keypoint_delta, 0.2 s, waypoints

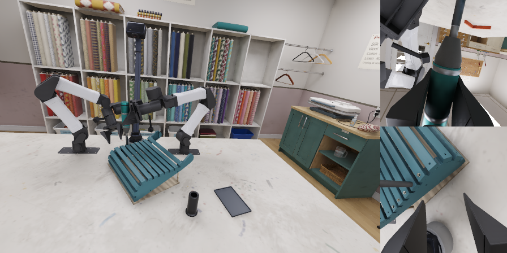R -363 455 830, 46 78 -42, -89 42 -20, 62. L -294 334 799, -91 27 -31, 32 0 -95, 37. Camera 556, 4 37 93, 99 -11 0

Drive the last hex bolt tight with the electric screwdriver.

R500500500496501499504498501 L500500500497500509503500490
